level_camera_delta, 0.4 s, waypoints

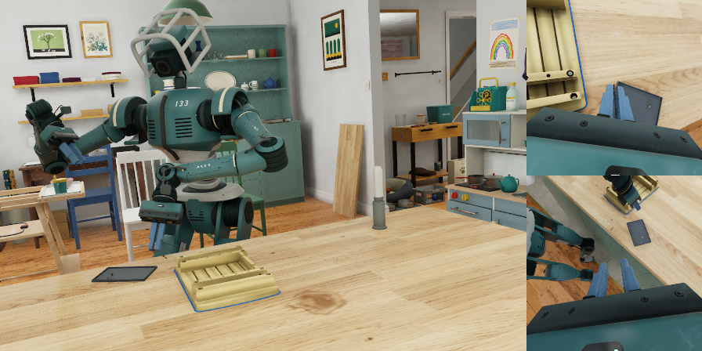R -588 143 1444, 59 77 -26, -23 -15 -96, 24. L -318 366 1202, -16 80 -57, -99 -17 4, 6. Base. Camera 447, -1 16 99, 100 8 0

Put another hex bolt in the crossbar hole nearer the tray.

R500500500500500500500 L584485493550488507494 B500500500
